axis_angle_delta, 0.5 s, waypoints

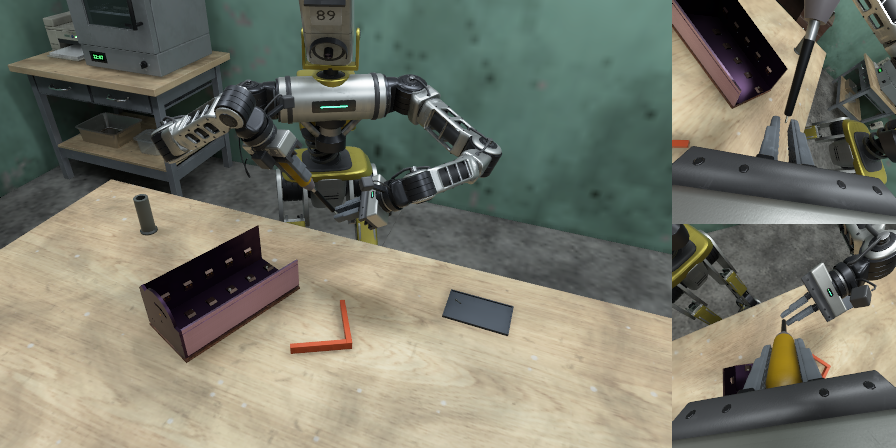R 446 -116 313, -20 54 -82, 71 66 26, 31. L 420 -21 188, -41 -73 -54, -90 23 37, 13. Base. Camera 1357 -155 824, -81 11 -58, 13 99 1

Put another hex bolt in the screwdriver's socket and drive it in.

right position: 2.8 -10.8 -2.4; rotation: -0.61 0.16 -0.78 29.8; gripper: 0.0
left position: 4.9 9.5 -2.2; rotation: 0.45 -0.78 -0.44 21.1; gripper: 1.2
base: 0.0 0.0 0.0
